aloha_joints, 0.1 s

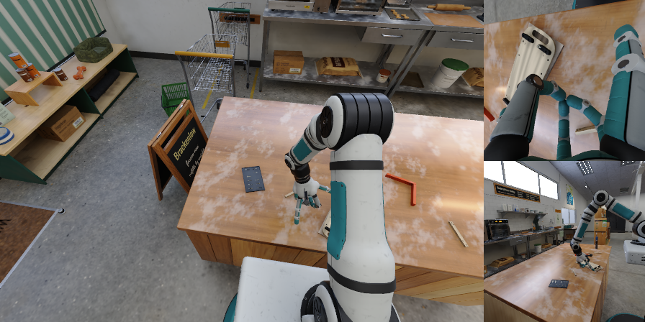R joints -8 46 110 -31 48 -4, 474 -36 71, -25 -42 -87, 73 50 -46, 5, tips 0 -10 131, 103 -33 137, 7 9 132, -7 8 132, -103 -33 137. Torso joints 720. Base. Camera 17 198 900, 61 9 -78, 15 -99 0
[-0.145, 0.802, 1.920, -0.538, 0.839, -0.062, 0.03, 0.000, -0.010, 0.131, 0.103, -0.033, 0.137, 0.007, 0.009, 0.132, -0.007, 0.008, 0.132, -0.103, -0.033, 0.137, 0.720, 0.000, 0.000, 0.000]

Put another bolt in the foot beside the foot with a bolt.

[-0.126, 0.856, 1.925, -0.687, 0.949, -0.158, 0.03, 0.000, -0.010, 0.131, 0.103, -0.033, 0.137, 0.006, 0.008, 0.131, -0.006, 0.008, 0.131, -0.103, -0.033, 0.137, 0.720, 0.000, 0.000, 0.000]
